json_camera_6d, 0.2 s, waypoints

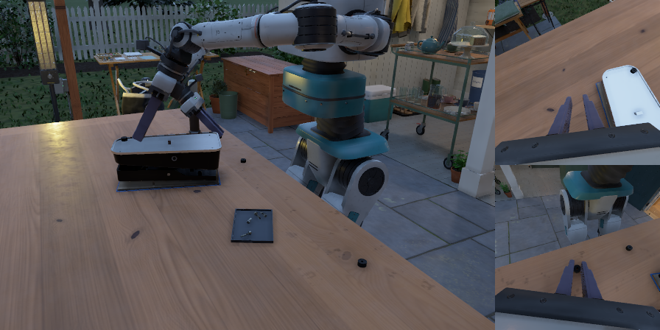R -104 -119 1539, 67 71 23, -9 38 -92, 17. L -266 -79 1030, -49 82 29, -6 -37 93, 28. Base. Camera 1282, 0 -92 -38
{"right": {"position": [-0.104, -0.119, 1.539], "rotation": [0.741, -0.592, -0.317, -0.088, 0.382, -0.920], "gripper": 0.017}, "left": {"position": [-0.266, -0.079, 1.030], "rotation": [-0.869, -0.437, -0.231, -0.062, -0.368, 0.928], "gripper": 0.028}, "base": [0.000, 0.000, 0.000]}

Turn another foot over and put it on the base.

{"right": {"position": [-0.103, -0.123, 1.537], "rotation": [0.740, -0.593, -0.317, -0.088, 0.382, -0.920], "gripper": 0.000}, "left": {"position": [-0.266, -0.079, 1.030], "rotation": [-0.869, -0.437, -0.231, -0.062, -0.368, 0.928], "gripper": 0.028}, "base": [0.000, 0.000, 0.000]}
